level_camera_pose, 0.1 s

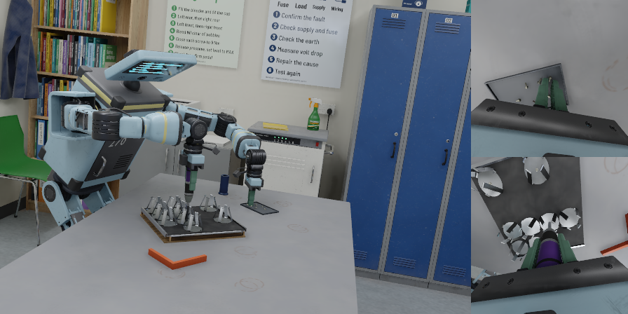R -113 481 1795, 1 100 0, 44 0 -90, 33. L 134 634 2177, 0 100 1, -21 -1 98, 7. Base. Camera 649, 2 20 98, 99 -11 0
R472620699501600500544500410033 L534659794500600501479499598007 B500500500

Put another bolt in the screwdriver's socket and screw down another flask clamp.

R472620699501600500544500410000 L534659794500600501479499598009
